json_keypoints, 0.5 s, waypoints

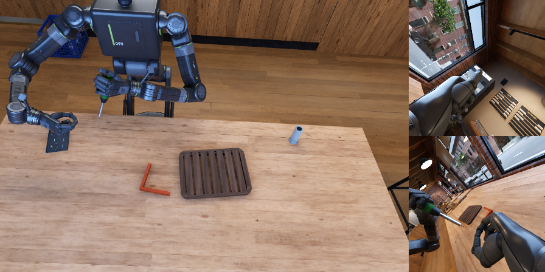R 452 -162 965, -55 79 -26, 83 56 -8, 0, tips 18 42 106, 20 51 107, 7 45 64, -10 42 57, -22 41 51. L 390 -57 1167, -34 -89 31, -91 22 -35, 0, tips 66 -94 79, 22 -41 76, 5 -39 75, -11 -36 72, -29 -46 77. Base. Camera 1212 330 1881, -61 3 -79, -2 100 6
{"right": {"points": [518.8, -256.7, 996.2, 444.0, -167.4, 965.6, 460.5, -156.3, 964.1], "thumb": [17.7, 42.1, 106.1], "index": [20.0, 51.5, 107.1], "middle": [6.6, 44.8, 63.9], "ring": [-9.8, 42.3, 56.5], "little": [-22.0, 41.3, 51.5]}, "left": {"points": [429.9, 49.6, 1129.0, 380.6, -54.8, 1163.1, 398.8, -59.3, 1170.0], "thumb": [66.1, -94.2, 79.1], "index": [21.9, -41.4, 76.0], "middle": [4.9, -39.0, 74.7], "ring": [-11.4, -35.9, 72.4], "little": [-28.7, -46.3, 76.8]}, "base": [0.0, 0.0, 0.000]}

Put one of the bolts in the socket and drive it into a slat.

{"right": {"points": [470.1, -305.7, 987.4, 428.3, -219.2, 914.5, 451.5, -215.3, 909.8], "thumb": [17.7, 33.5, 106.5], "index": [18.5, 60.1, 107.5], "middle": [6.6, 43.4, 74.2], "ring": [-9.7, 40.7, 64.5], "little": [-20.8, 38.8, 59.3]}, "left": {"points": [399.4, 159.6, 1086.3, 420.9, 46.6, 1121.9, 439.3, 53.3, 1126.3], "thumb": [64.0, -95.2, 79.3], "index": [22.4, -42.5, 70.9], "middle": [5.6, -40.5, 69.1], "ring": [-11.4, -36.6, 68.2], "little": [-28.8, -46.1, 76.1]}, "base": [0.0, -0.1, 0.000]}
